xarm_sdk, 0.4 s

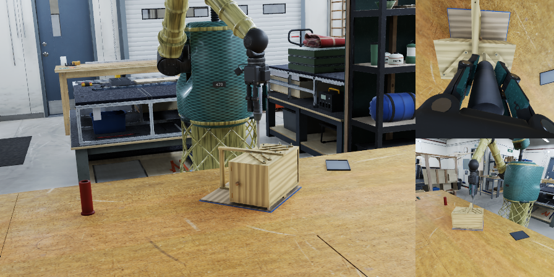R 728 112 324, 0 0 -100, -69 72 0, 32. Base. Camera 2517 -99 626, -97 1 -22, 3 100 -5
arm.set_servo_cartesian([728.4, 111.6, 323.8, 179.8, 0.0, -136.0])
arm.set_gripper_position(240)
base.move(0.0, 0.0, 0.0)

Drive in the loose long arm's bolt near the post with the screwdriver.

arm.set_servo_cartesian([725.6, 110.7, 323.6, 179.9, -0.1, -136.0])
arm.set_gripper_position(173)
